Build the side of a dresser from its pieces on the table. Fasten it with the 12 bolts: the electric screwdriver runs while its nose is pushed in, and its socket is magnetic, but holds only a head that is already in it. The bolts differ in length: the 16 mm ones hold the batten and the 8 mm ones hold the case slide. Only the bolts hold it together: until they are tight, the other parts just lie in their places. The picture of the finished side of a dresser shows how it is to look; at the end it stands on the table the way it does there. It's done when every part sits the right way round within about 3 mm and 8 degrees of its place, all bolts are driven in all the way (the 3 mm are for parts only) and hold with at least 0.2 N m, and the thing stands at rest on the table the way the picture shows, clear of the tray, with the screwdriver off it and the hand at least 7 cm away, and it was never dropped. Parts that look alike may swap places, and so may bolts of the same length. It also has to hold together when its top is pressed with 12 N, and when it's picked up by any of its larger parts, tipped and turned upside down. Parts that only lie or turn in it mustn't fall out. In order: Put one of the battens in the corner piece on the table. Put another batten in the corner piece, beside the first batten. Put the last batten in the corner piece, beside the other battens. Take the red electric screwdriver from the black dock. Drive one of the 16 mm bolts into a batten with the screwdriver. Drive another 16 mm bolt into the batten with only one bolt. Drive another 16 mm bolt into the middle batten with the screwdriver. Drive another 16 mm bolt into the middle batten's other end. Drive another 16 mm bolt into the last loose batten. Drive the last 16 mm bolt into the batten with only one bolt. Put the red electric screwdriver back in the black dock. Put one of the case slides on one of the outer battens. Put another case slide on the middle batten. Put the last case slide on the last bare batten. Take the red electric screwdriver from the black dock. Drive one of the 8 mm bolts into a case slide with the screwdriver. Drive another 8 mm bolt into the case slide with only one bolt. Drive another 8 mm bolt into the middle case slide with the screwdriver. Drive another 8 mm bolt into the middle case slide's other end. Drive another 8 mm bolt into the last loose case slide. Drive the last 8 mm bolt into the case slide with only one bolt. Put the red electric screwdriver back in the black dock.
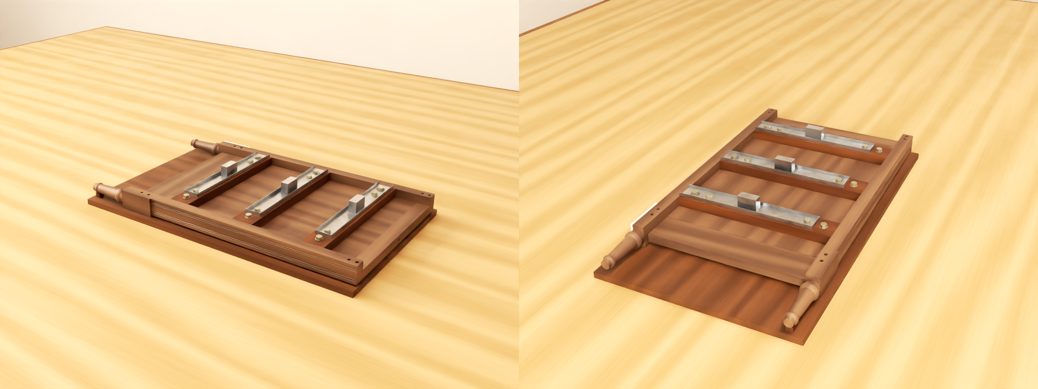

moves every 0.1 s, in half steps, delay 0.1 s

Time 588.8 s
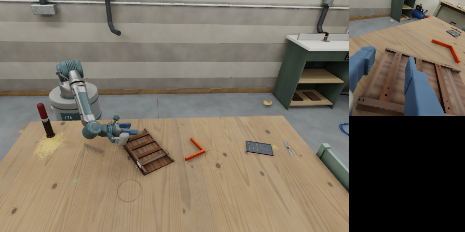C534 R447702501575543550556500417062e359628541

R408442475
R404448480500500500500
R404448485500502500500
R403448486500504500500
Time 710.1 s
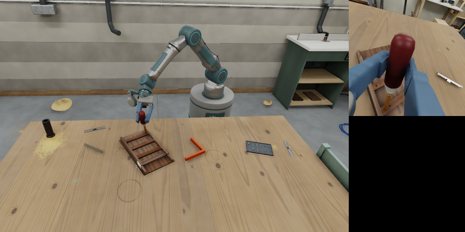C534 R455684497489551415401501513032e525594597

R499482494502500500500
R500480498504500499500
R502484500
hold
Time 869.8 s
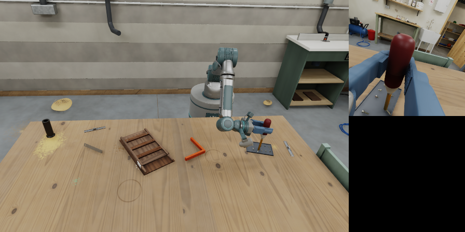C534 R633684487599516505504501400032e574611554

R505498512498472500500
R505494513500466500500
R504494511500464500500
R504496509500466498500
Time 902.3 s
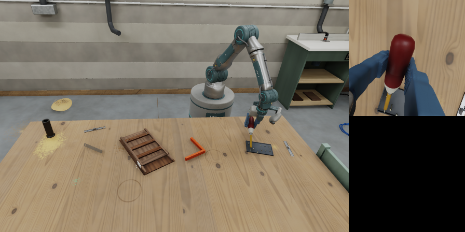C534 R626714533493597521599510486032e603586583

R488504499500492510500
R490502500500492508500
R494498500
hold
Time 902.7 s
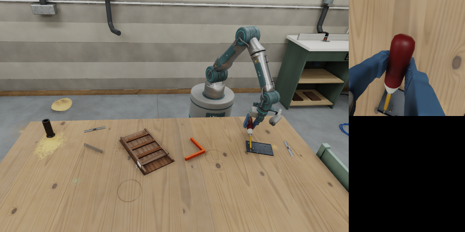C534 R625715533487597522598515491032e605588582

hold
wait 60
R494496502500498500500
R488498501500496498500
R488498499500496498500
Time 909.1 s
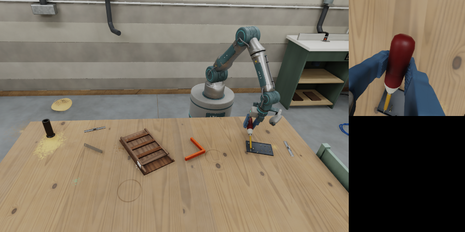C534 R624716533487597522599515492032e604588582

R494498498
R498496498
R498496498
R496496498
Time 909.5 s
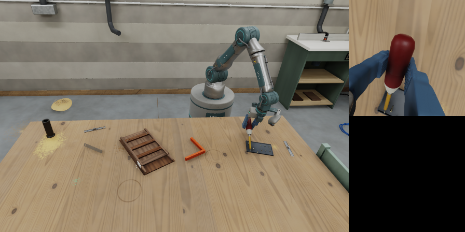C534 R623716532487597522599514493032e604588581

R496496498
R496496498500498506500
R494496498501494514500
R494498500502490520500
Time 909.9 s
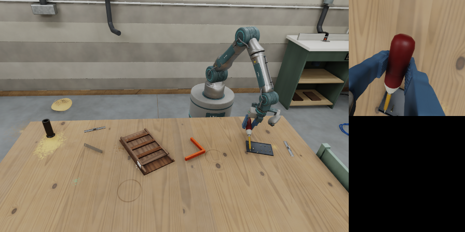C534 R622716532485596522598517494032e605589580

R494498499501490522500
R498498500500494510500
R502496498498502489500
R504494499496508474500
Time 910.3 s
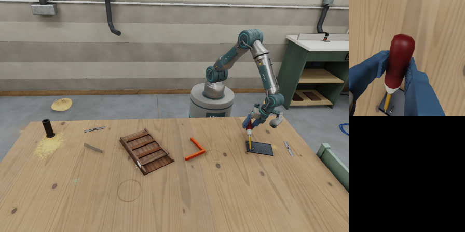C534 R622716532473594523596528499032e608591579

R504494499496512469500
R506494497496512469500
R504492496496512472500
R502494498498506486500
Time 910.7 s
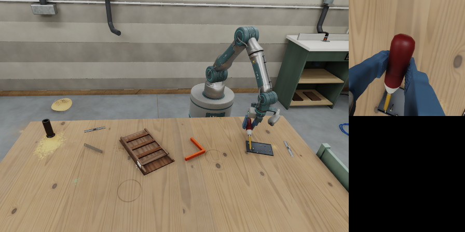C534 R624715531497598521599505491032e600586582

R496496500501498510500
R494500503503492526500
R492502502502488532500
R494500502502490526500
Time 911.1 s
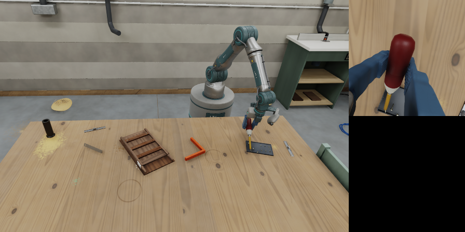C534 R623716531489597522599513492032e604588581

R496496502
R497494504
R497492506
R499490510
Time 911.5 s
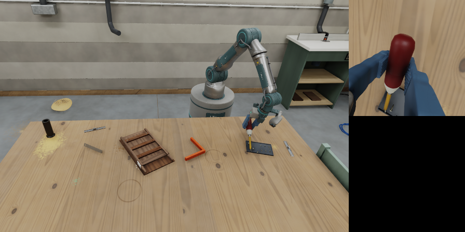C534 R622716531480596522598521496032e606589580

R500486510
R501484508
R501482506
R499484506
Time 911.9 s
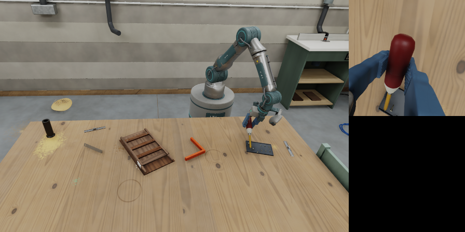C534 R623714533480596522598521496032e606587583

hold
hold
hold
hold
